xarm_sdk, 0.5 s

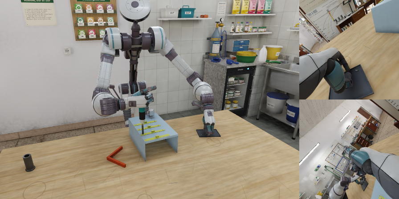R 746 -110 360, -54 84 1, 84 54 2, 0, tips 84 118 98, 32 49 81, 7 49 83. L 743 296 13, 6 -5 -100, -97 24 -7, 0, tips 24 -46 133, 27 -72 135, 9 -54 93. Base. Camera 1755 -469 752, -88 30 -37, 33 94 -1
right.set_servo_cartesian([745.8, -109.5, 359.7, 57.0, -88.8, -114.2])
right.set_gripper_position(0)
right.move_thumb(83.8, 117.6, 98.3)
right.move_index(32.2, 48.8, 81.4)
right.move_middle(6.8, 48.7, 83.0)
left.set_servo_cartesian([743.1, 295.7, 12.8, -175.8, -2.2, -103.8])
left.set_gripper_position(0)
left.move_thumb(23.7, -45.6, 133.4)
left.move_index(26.9, -71.7, 135.4)
left.move_middle(8.7, -54.1, 93.1)
base.move(0.0, 0.0, 0.0)

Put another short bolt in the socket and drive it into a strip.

right.set_servo_cartesian([744.9, -108.6, 380.4, 65.4, -88.7, -122.6])
right.move_thumb(83.4, 117.9, 98.2)
right.move_index(32.1, 51.4, 75.0)
right.move_middle(7.1, 52.0, 75.3)
left.set_servo_cartesian([740.3, 293.4, 5.8, -175.8, -2.2, -113.2])
left.move_thumb(23.6, -45.7, 133.4)
left.move_index(26.8, -72.0, 135.3)
left.move_middle(8.7, -54.2, 92.7)
base.move(0.1, 0.0, 0.0)
